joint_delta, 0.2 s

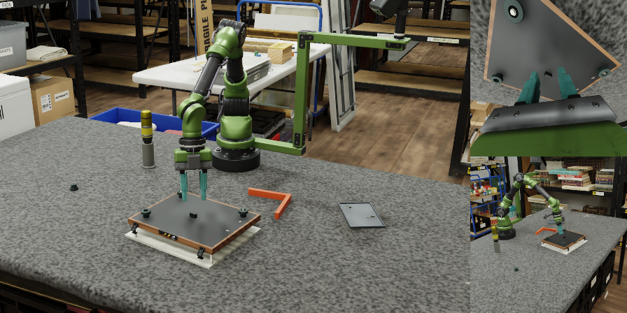R joints -24 30 -17 98 5 52 -51, 465 108 97, 16 11 -98, -57 82 -1, 38. Camera 1615 794 731, -84 -41 -36, -44 90 1

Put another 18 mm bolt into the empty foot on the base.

R429501494495445546561500
